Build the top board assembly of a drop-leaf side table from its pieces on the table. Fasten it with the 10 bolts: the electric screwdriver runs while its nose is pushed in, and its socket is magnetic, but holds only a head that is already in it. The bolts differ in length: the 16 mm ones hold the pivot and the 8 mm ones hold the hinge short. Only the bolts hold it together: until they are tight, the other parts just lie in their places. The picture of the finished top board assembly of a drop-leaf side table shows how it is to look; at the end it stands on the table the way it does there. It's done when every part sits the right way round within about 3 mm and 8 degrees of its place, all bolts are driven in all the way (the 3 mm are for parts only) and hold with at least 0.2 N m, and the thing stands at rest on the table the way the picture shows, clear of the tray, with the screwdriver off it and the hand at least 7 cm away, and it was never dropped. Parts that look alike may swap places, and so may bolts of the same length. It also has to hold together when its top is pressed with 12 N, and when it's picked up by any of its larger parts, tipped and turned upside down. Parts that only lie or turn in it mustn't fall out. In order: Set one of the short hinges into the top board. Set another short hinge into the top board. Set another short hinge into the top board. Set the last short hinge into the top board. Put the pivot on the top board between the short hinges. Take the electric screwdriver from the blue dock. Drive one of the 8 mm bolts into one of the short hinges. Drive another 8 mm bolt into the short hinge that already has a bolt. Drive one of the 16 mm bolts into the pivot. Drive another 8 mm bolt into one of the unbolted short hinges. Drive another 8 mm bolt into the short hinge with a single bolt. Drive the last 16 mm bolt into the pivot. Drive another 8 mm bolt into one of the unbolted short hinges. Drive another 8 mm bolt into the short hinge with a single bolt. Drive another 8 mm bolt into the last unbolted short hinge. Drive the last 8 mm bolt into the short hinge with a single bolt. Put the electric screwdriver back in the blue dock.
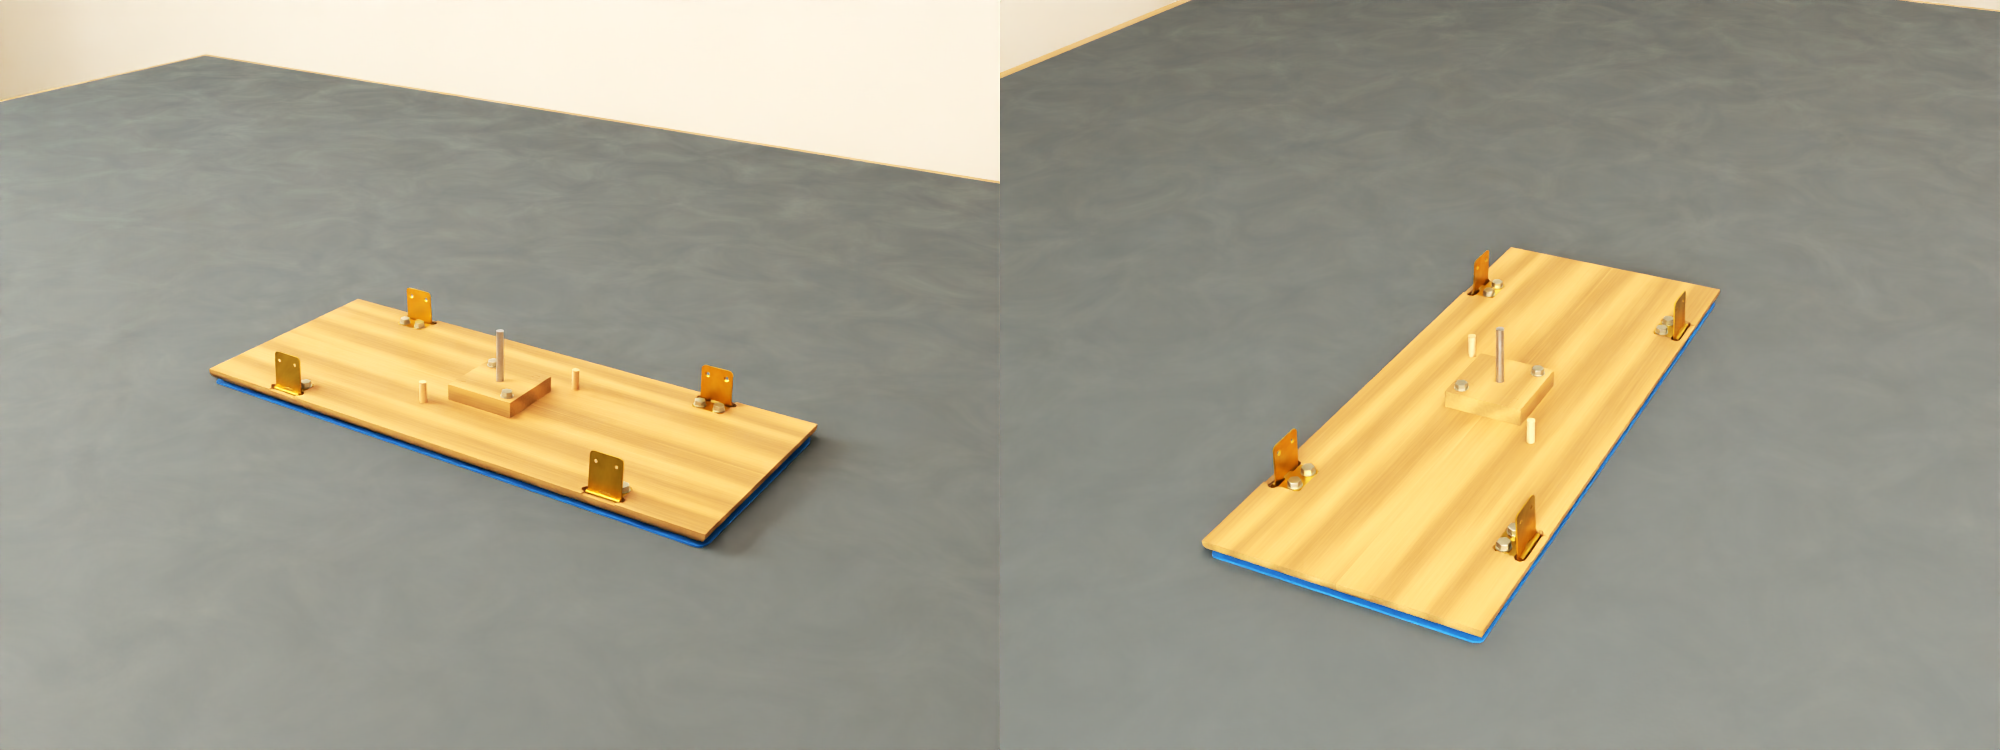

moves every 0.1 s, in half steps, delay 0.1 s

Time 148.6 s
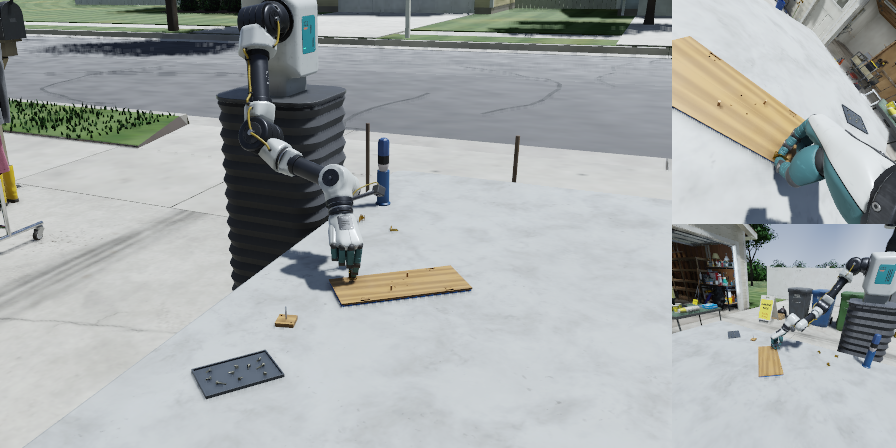C521 R508668610500600500519500402000t516540622i516557624m507545563r490541557l479541551e449604693

Rt500505499i501495499r500501499
Rt500504499i501496499r500502499
hold
Rt500504499i500495499
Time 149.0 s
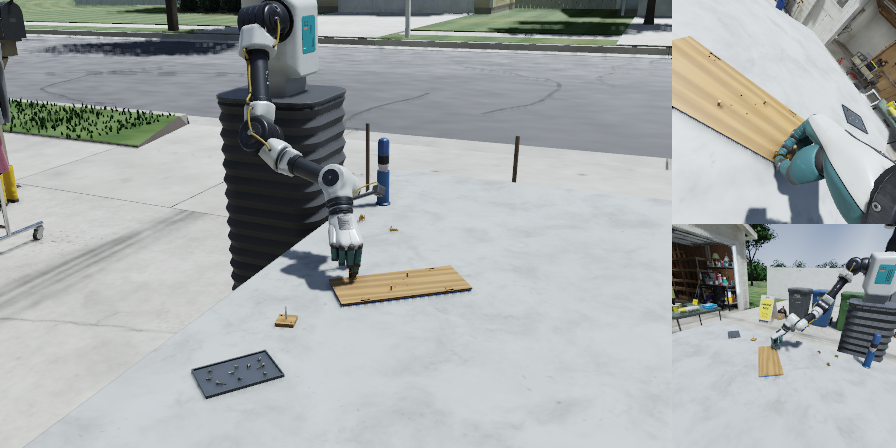C521 R508668610500600500519500402000t516542622i517554623m507545563r490543556l478541551e449604693

hold
Rt500505498
Rt501506498i501495498
hold
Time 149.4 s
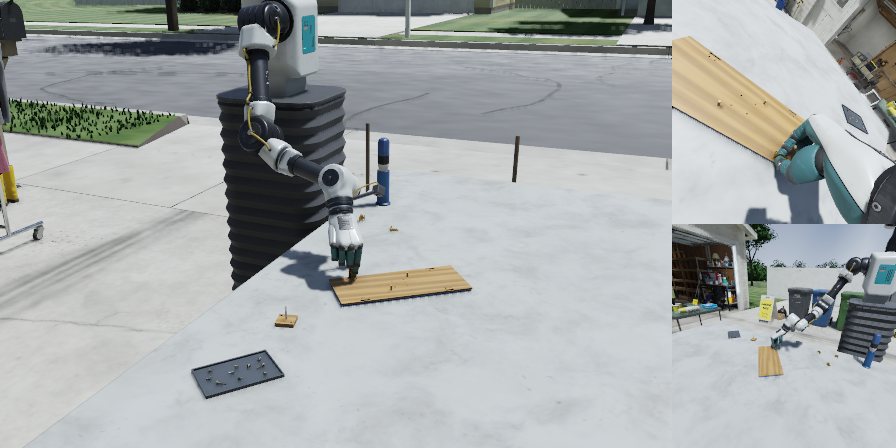C521 R508668610500600500519500402000t516542622i517554624m507545563r490543556l478541551e449604693

Ri501494498
hold
R500488502
R500480502
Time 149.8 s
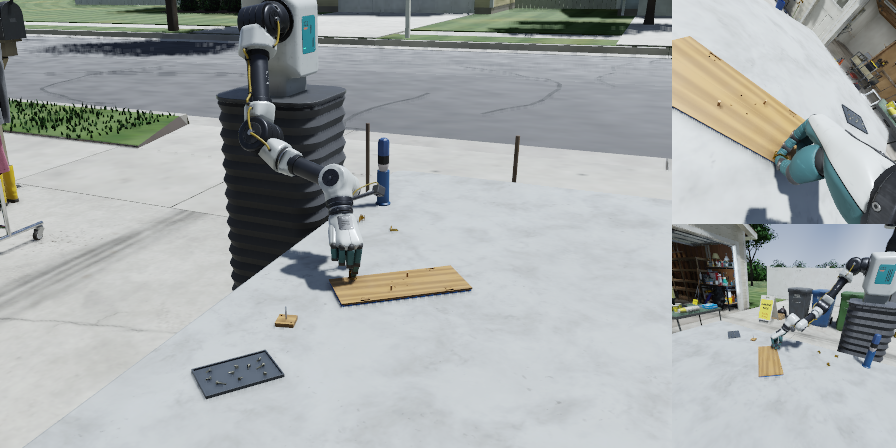C521 R508667610500600500518500402000t516542622i517554624m507545563r490543556l478541551e449604693

R500480502
hold
R500494502
hold
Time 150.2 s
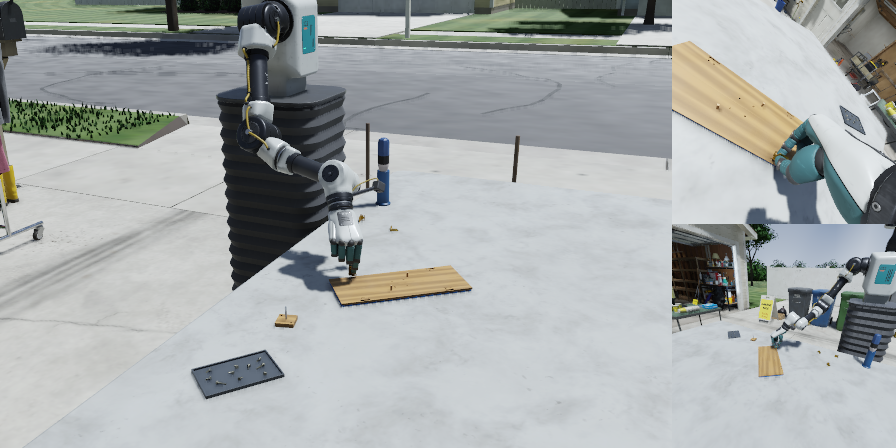C521 R508665610500600500518500402000t516542622i517554624m507545563r490543556l478541551e448604693

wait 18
R500498502
R498498502496502502500
R498500502490504502500
R496502506486504501500
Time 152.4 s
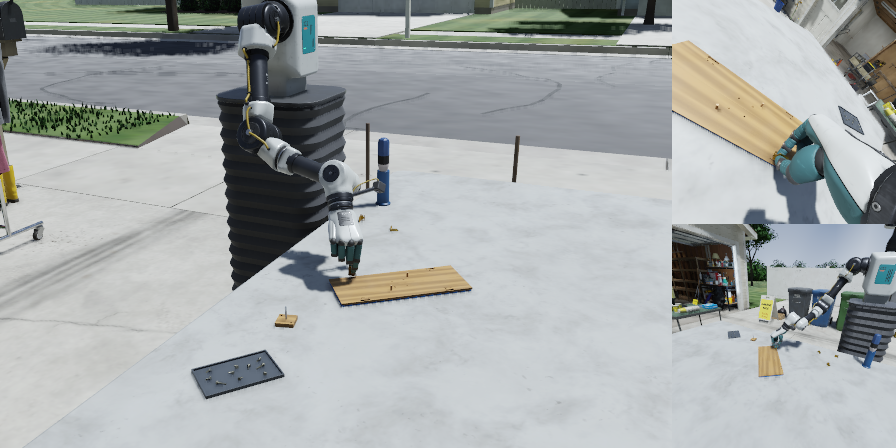C521 R508665610500600497517497402000t516542622i517554624m507545563r490543556l478541551e448604694

R496502508484504499500
R500500508486502499500
R500498506492500500500
R500498504496500500500
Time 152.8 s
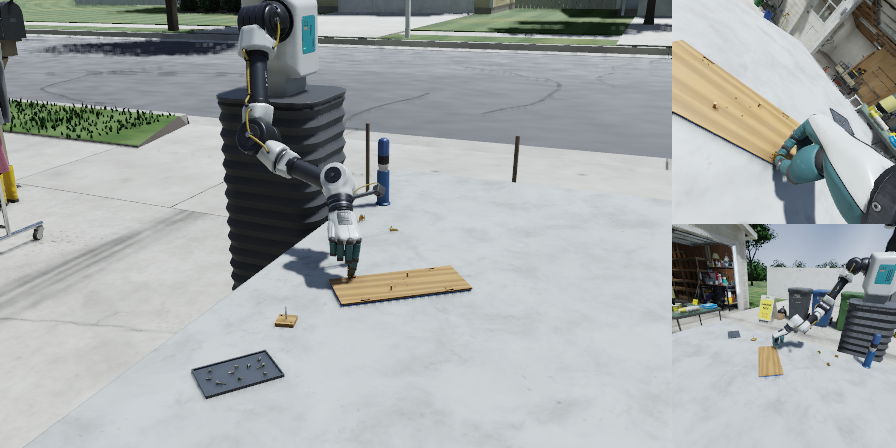C521 R507666610499599488516489402000t516542622i517554624m507545563r490543556l478541551e447606697

hold
hold
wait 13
Rt502506499
hold
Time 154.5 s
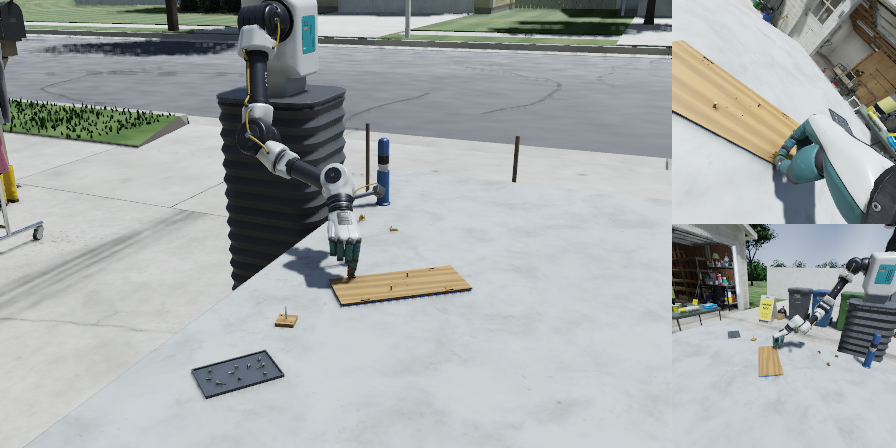C521 R507666610500599488515488402000t516542623i517554624m507545563r490543556l478541551e447606697

hold
R500500502502498500500t501507498i501493498
R500502502i501492497
R500502500502498500500
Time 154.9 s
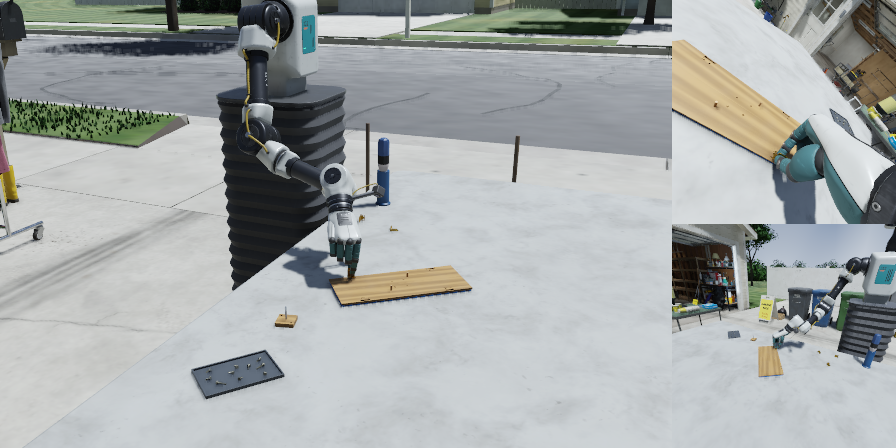C521 R507667610500599489516489402000t516543623i516554624m507545563r490543556l478541551e447606697

R500502502
R500502502
hold
hold
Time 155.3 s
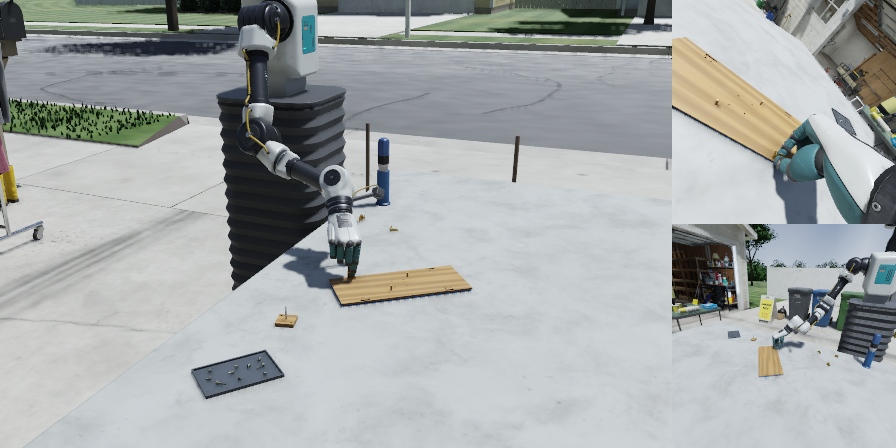C521 R507668610500599489517489402000t516542623i517554624m507545563r490543556l478541551e447606697

R500498502
Rt501508497
hold
R502498502
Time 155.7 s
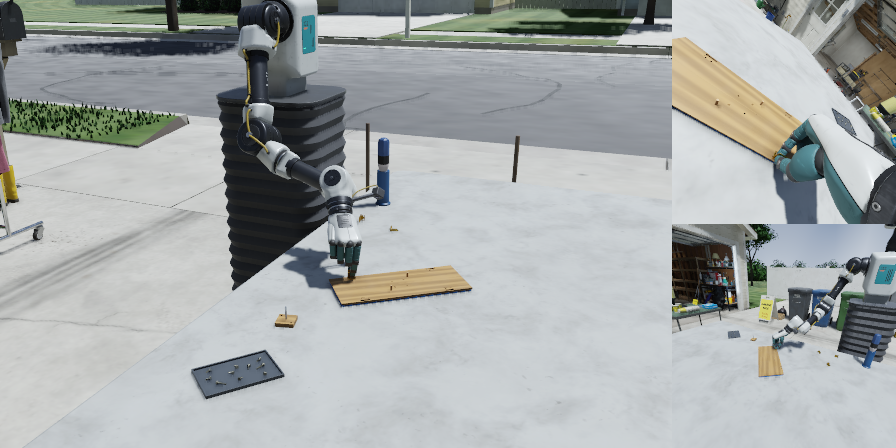C521 R507668610500599489517489402000t516543623i517554624m507545563r490543556l478541551e447606697

R504498502
R504498504
R504498504
R506498502
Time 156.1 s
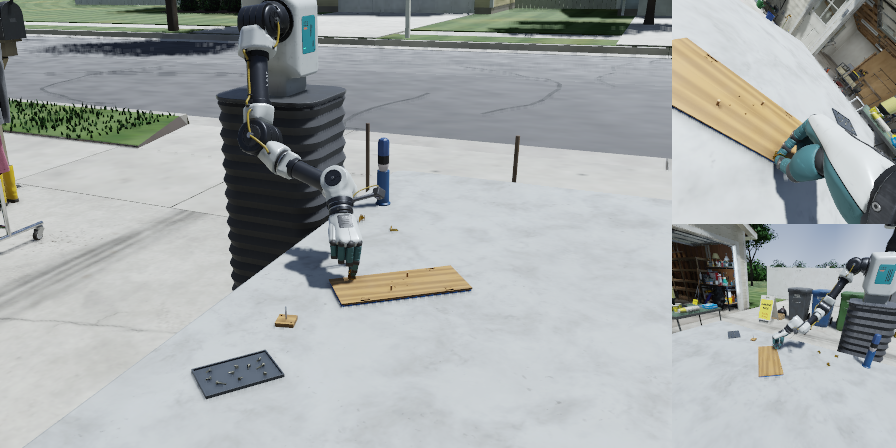C521 R508668611500599489517489402000t516543623i516554624m507545563r490543556l478541551e448606697

hold
hold
hold
hold
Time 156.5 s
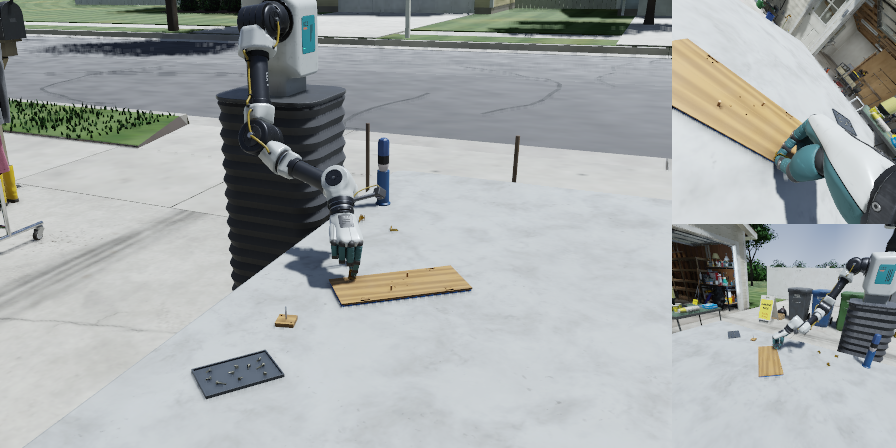C521 R508668611500599489517489402000t516543623i516554624m507545563r490543556l478541551e448606697

hold
hold
hold
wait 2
Rt502506498i501493498
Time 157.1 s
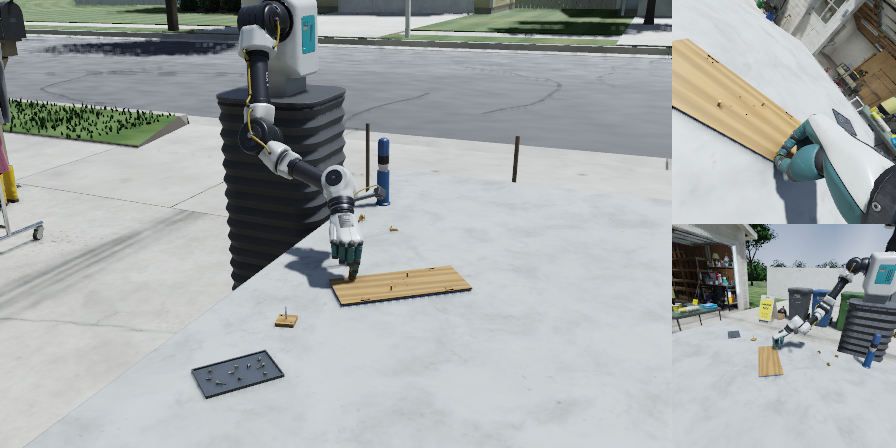C521 R508668611500599489517489402000t516543623i516554624m507545563r490543556l478541551e448606697

Rt501503499i501497499
Rt500499500i500501500
R502500502t500497500i500502500
Rt500496500i499504500
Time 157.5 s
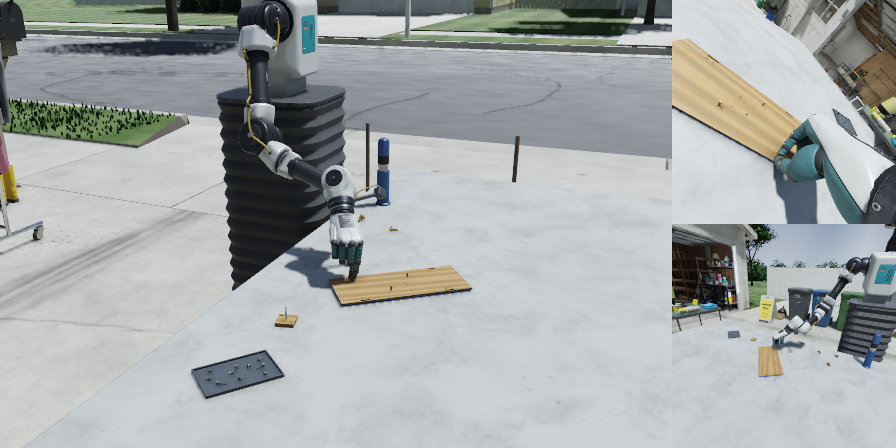C521 R508668611500599489517490402000t515541623i517556625m507545563r490543556l478541551e449606697

hold
Rt500496500m500500501r500499501l500500501
Rt500495501m500498504r500498504l500500503
Rt500495501i500502501m500499507r500499503l500499503
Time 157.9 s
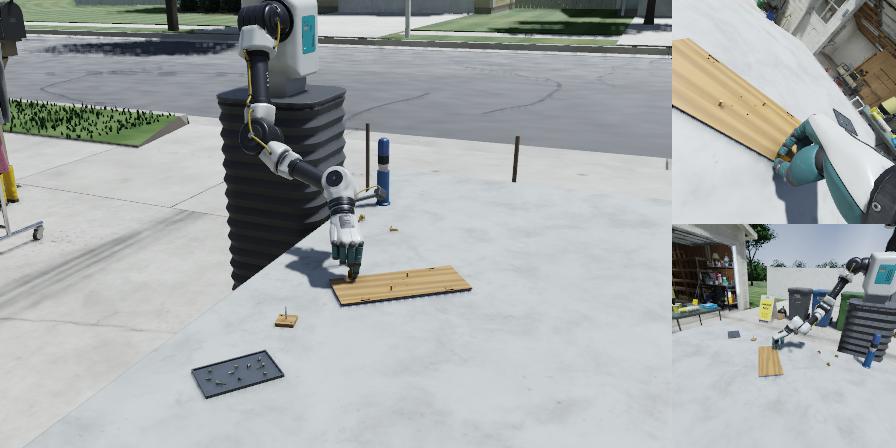C521 R509668611500599489517490402000t515537623i516559625m507544564r490542557l478541552e449606697

Rm500500505r500498506l501498505
Rm500500503r500500504l500499503
Rt500499500i500501500m499500502r500500504l500500503
Rt500499500m499500502r500500502l500500502
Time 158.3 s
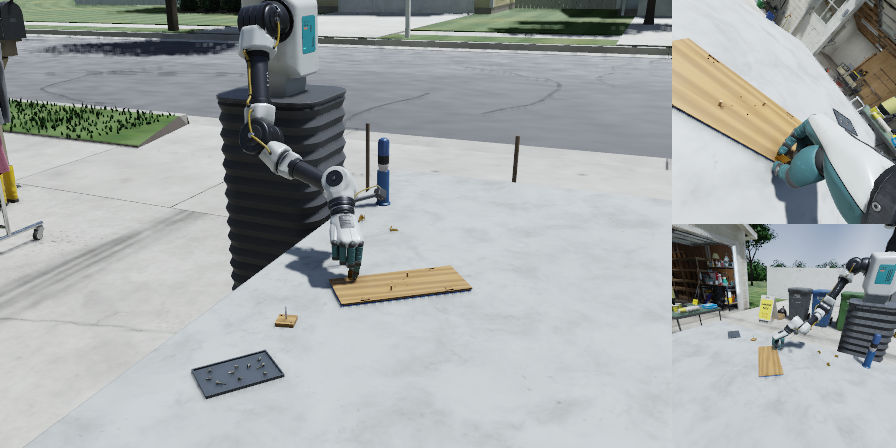C521 R509668611500599489517490402004t515533624i516561625m506543570r490541563l478540557e449606697

Rm500500502r500500502
Rm500500502
Rm500500502r500500501l501500501
R500490502m500500502r500499501
R500478502m500500502
R500466502t500489500i499510500l500499501
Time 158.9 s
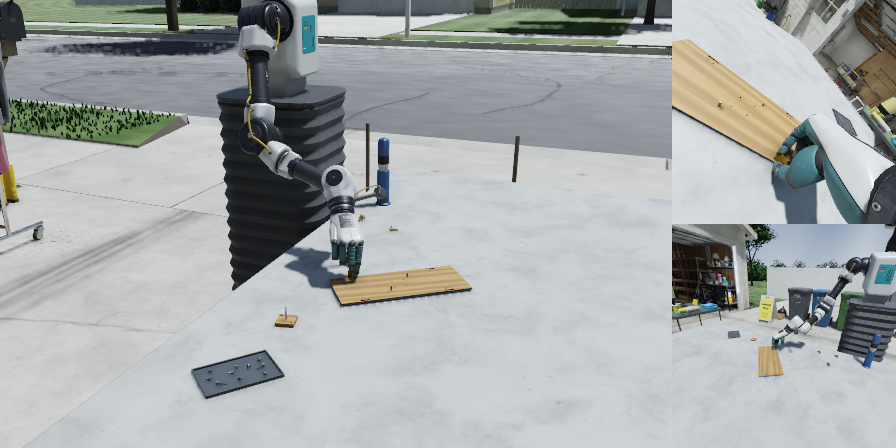C521 R509666611500599489517489402005t515533624i516561625m506543574r490540566l479540559e448606697

R498456500i499511500
R494452498i499508500
R494454500t500494500i500505500
R494466502i500503500
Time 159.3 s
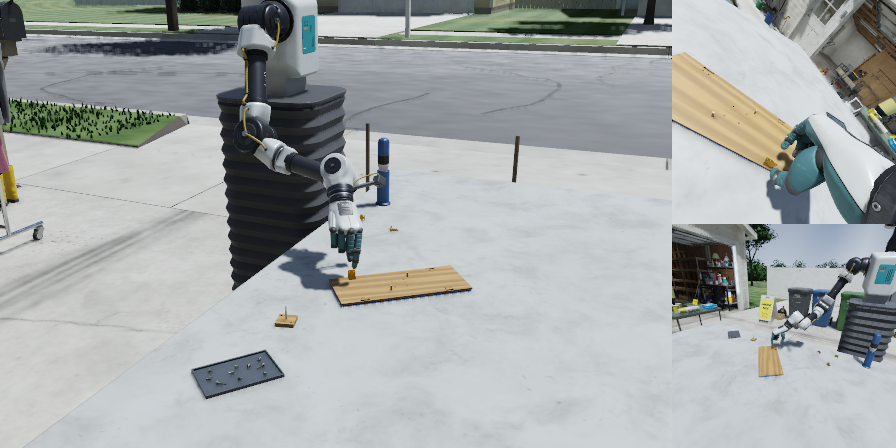C521 R508658610500599489517489402021t515522624i515572625m506543574r490540566l479539560e444605695

hold
hold
R502496502
hold
hold
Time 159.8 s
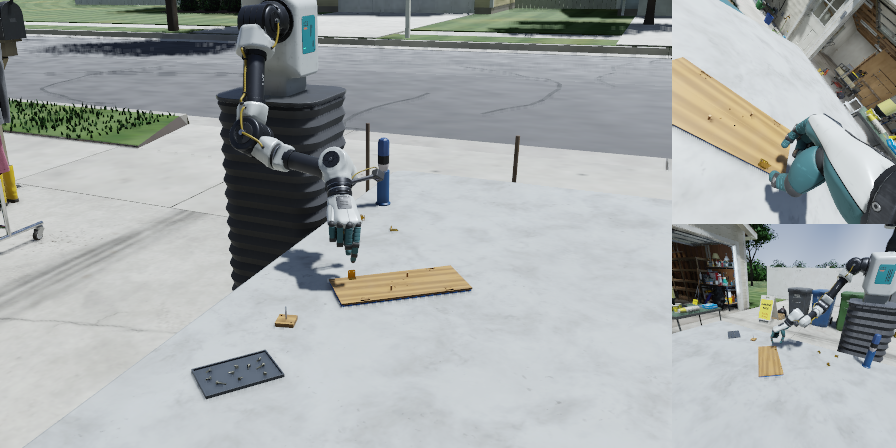C521 R507656610500599489517490402025t515519624i515574625m506543574r490540566l479539560e443604694

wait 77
B500501500
B499507500
B497519500
B495533499
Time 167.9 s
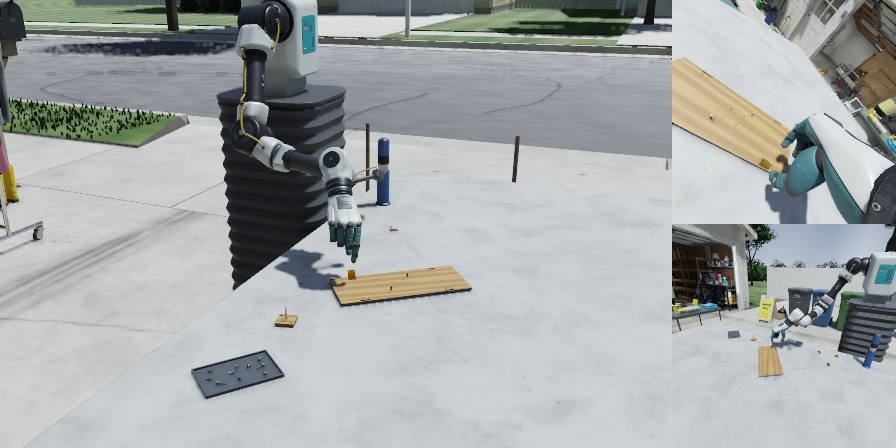C521 R508657612500599490517490402025t515519624i515574625m506543574r490540566l479539560e444604698

B494544499
B493552499
B492555499
B492553499
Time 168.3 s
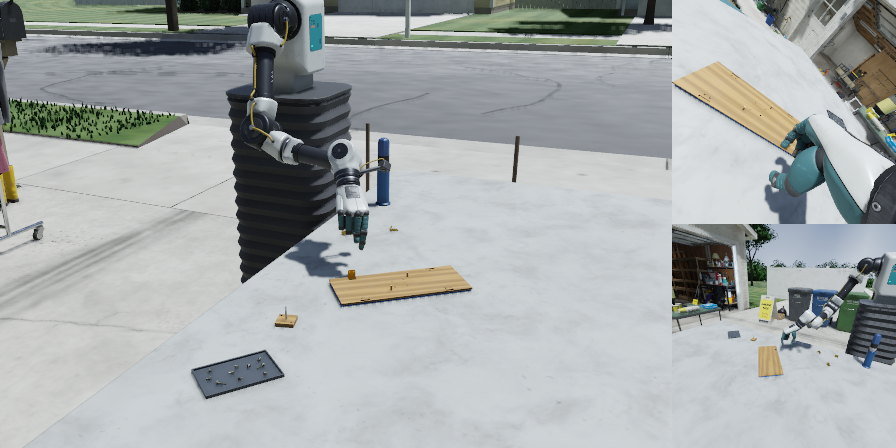C521 R514655634500599489517489402025t515519624i515574625m506543574r490540566l479539560e449605718

B493546499
B495537500
B497524500
B498511500
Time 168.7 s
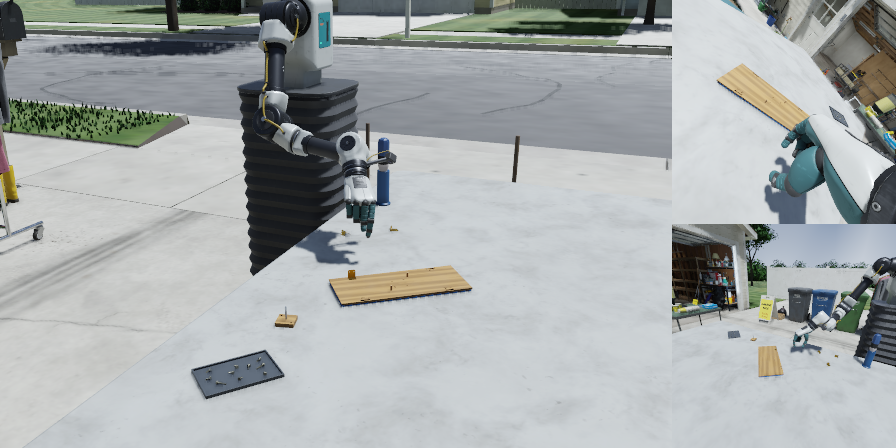C521 R518655649500599489516489402025t515519624i515574625m506543574r490540566l479539560e454604733

hold
hold
hold
hold
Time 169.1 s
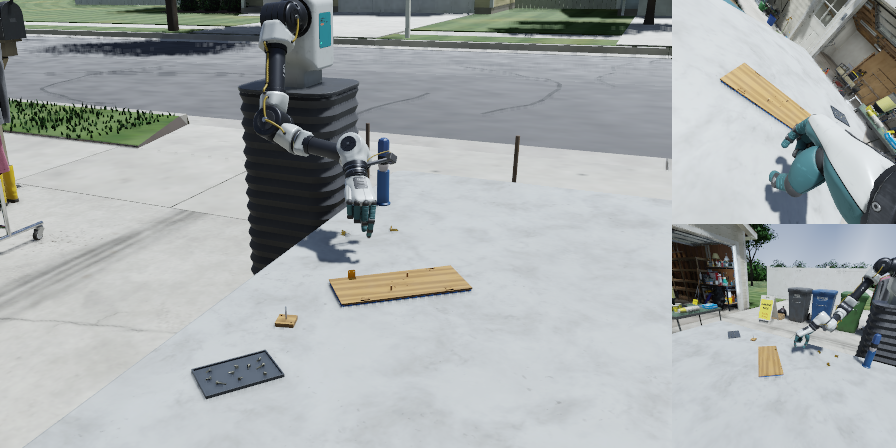C521 R518656648500599490516490402025t515519624i515574625m506543574r490540566l479539560e454604733

hold
hold
hold
hold
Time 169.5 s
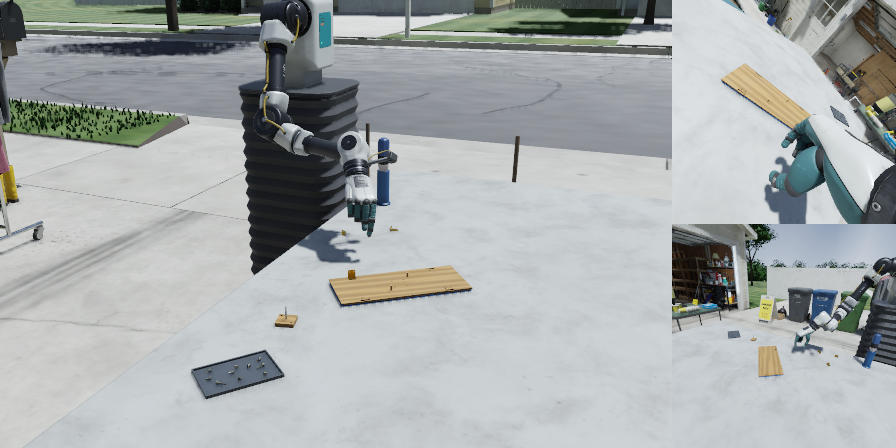C521 R518656649500599489516489402025t515519624i515574625m506543574r490540566l479539560e454604734

hold
hold
hold
hold
hold
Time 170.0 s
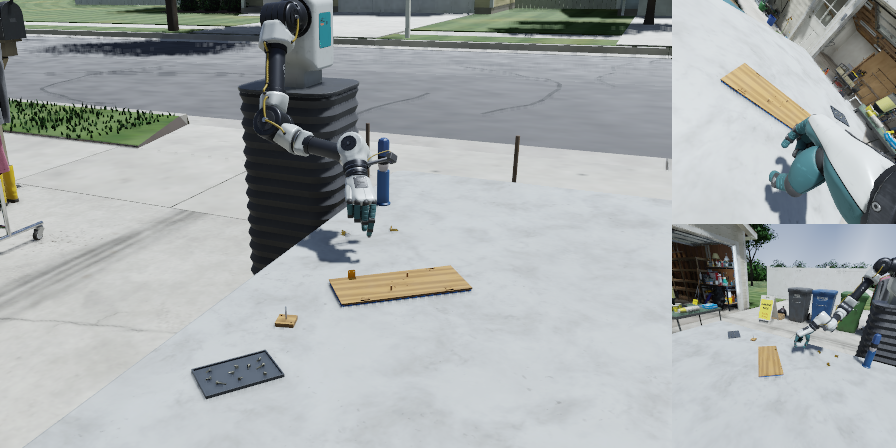C521 R518656649500599489516489402025t515519624i515574625m506543574r490540566l479539560e454604733

hold
R498498508t500495500i500505500
R493498526502500500500
R486500548504500500500
R478500569506500500500
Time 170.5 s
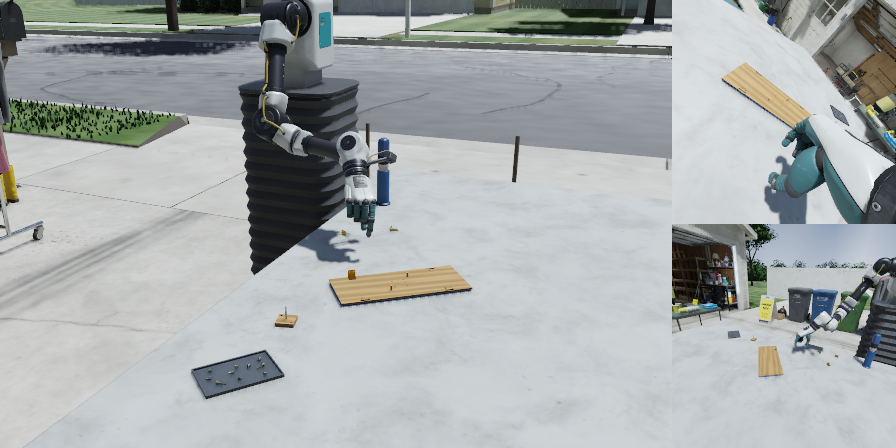C521 R517656652500600490516490402031t515515624i515578625m506543574r490540566l479539560e451605736

R471500585508500500500
R469500595508500500500
R469500597508500498500
R469500593510500498500
